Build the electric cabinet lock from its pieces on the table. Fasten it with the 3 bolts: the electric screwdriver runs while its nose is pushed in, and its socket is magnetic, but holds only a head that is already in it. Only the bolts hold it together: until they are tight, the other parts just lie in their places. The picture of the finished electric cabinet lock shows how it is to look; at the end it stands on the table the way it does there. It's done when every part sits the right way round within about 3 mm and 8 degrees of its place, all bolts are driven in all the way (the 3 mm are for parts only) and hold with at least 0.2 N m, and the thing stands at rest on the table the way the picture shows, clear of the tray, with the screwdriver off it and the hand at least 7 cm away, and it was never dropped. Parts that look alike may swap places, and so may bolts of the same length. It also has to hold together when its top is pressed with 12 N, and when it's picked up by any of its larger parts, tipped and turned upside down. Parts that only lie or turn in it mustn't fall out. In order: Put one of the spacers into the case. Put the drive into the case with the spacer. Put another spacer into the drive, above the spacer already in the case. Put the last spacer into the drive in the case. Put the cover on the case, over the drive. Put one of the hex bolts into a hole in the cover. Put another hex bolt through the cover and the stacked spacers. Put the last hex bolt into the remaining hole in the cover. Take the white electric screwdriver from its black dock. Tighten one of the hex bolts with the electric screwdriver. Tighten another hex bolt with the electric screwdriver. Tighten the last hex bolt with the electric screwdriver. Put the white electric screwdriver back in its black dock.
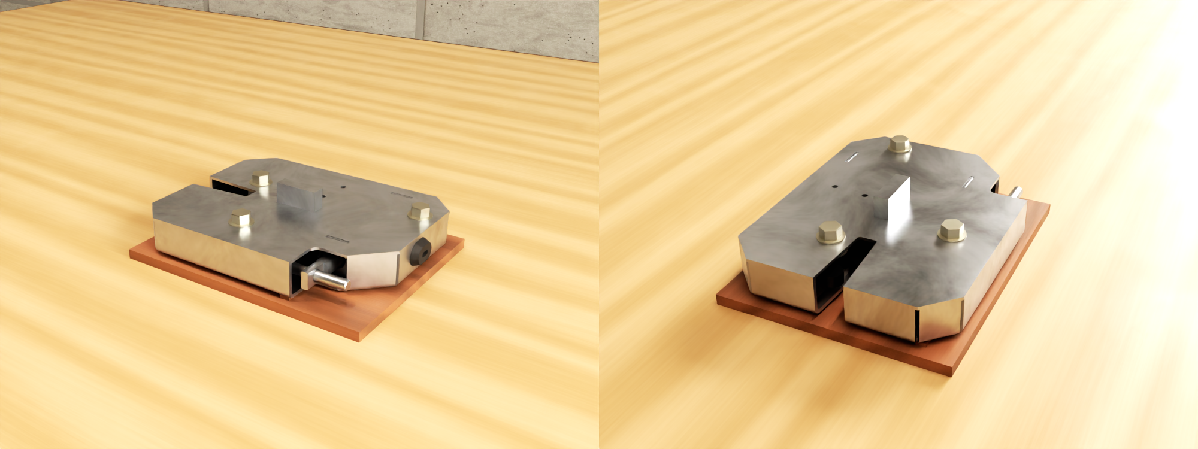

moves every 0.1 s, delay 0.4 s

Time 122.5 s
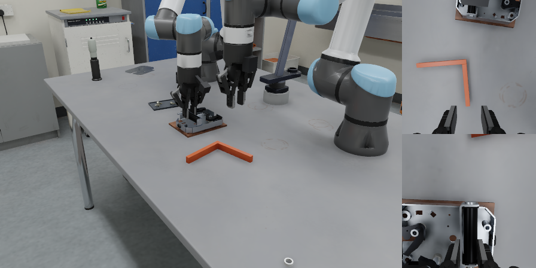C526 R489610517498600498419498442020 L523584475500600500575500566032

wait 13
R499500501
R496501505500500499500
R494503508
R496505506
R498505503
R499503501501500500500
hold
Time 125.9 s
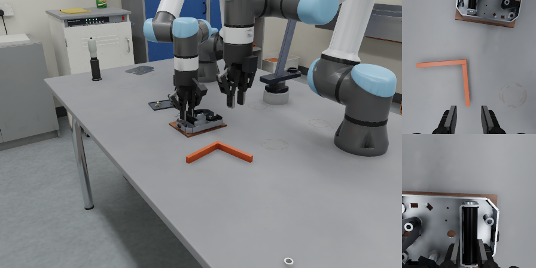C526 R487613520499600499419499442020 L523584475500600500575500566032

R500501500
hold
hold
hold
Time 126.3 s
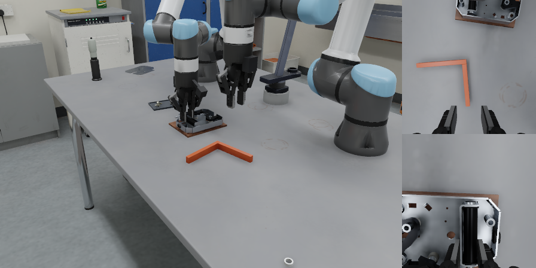C526 R487614520499600499419499442020 L523584475500600500575500566032

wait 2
R499501500
R499503500
R499504501500501500500
R499503501500501500500
R499502501501501500500
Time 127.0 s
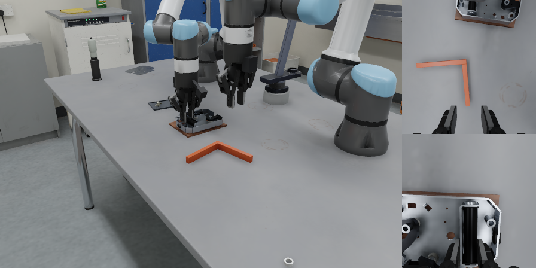C526 R487615520499600499419499442020 L523584475500600500575500566032

R499501501501501500500
R498501501500501501500
R498501501500501501500
R498501501501501501500
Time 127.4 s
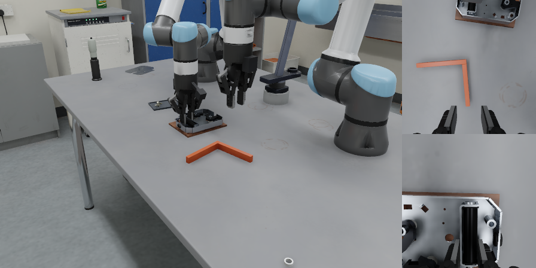C526 R487616520500600499418499443020 L523584475500600500575500566032

R499500501500501500500
hold
hold
R499500501
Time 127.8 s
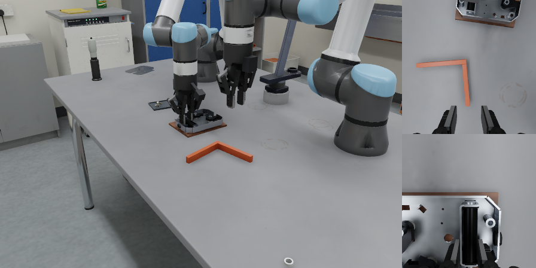C526 R487617521500600499416499445020 L523584475500600500575500566032

hold
hold
hold
hold
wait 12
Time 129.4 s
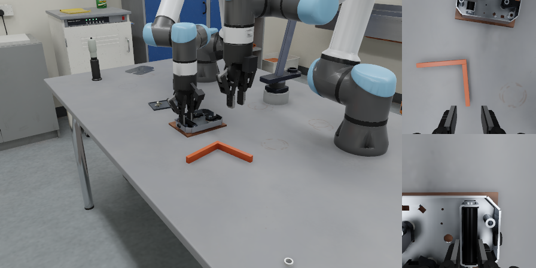C526 R487617521500600499416499446020 L523584475500600500575500566032

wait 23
R500499501501500501515
R500500501500500501509
R500500500500500500500
hold
hold
hold
hold
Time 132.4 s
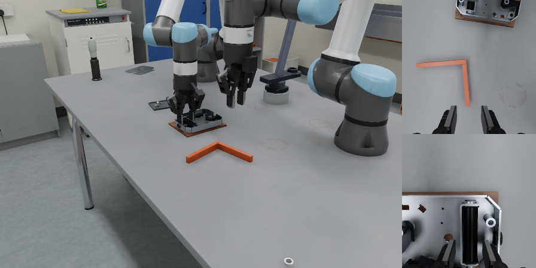C526 R487617521499600499416499446029 L523584475500600500575500566032

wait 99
R500499500
R500490500
R501479500
R506471505
R512470512500500500504
R520480522
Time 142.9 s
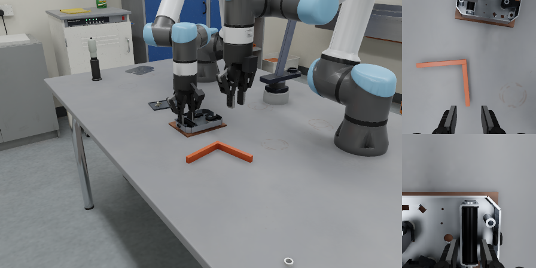C526 R486617521499600499416499446029 L523584475500600500575500566032

R527494532501500500497
R530501535
R531502535
R532502535
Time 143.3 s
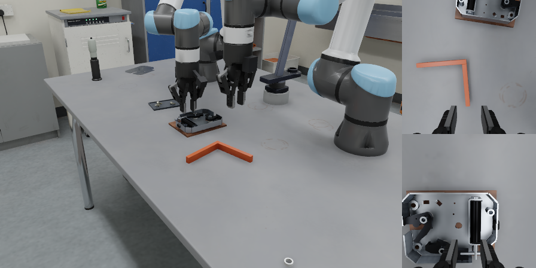C526 R489605523499600499416498446034 L523584475500600500575500566032

R531503535
R530503535
R529503534500500499503
R529503534
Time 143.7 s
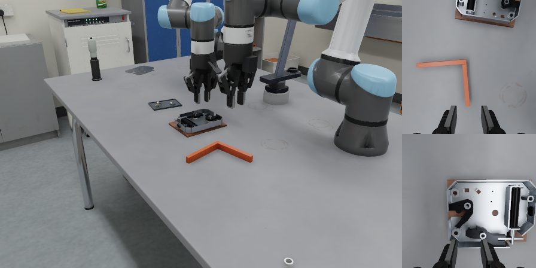C526 R502604538499600499416498446031 L523584475500600500575500566032

R529502534501500500500
R525502529
R520501523
R515501516
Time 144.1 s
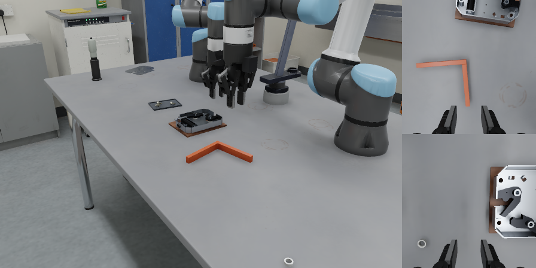C526 R515605553499600498416498446031 L523584475500600500575500566032

R509501510
R505501505
hold
hold
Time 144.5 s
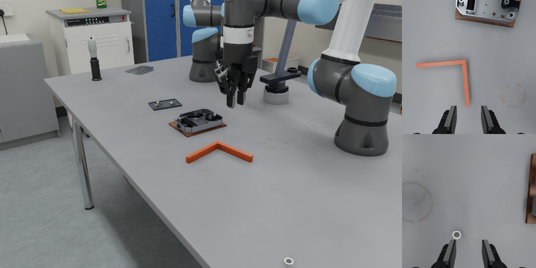C526 R526606566499600499416498446034 L523584475500600500575500566032

hold
hold
hold
hold
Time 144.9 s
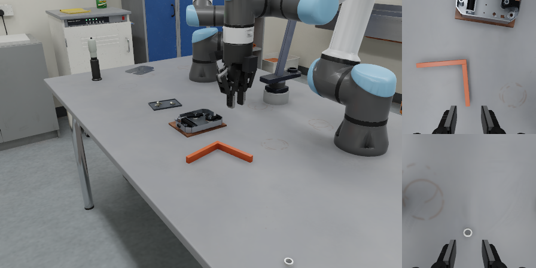C526 R529607569499600499416498446034 L523584475500600500575500566032

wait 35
R500500500504501501500
R500501501510503503500
R500501502513505505500
R500501502514506506503
R500502501515506506500
R499502501516506507494
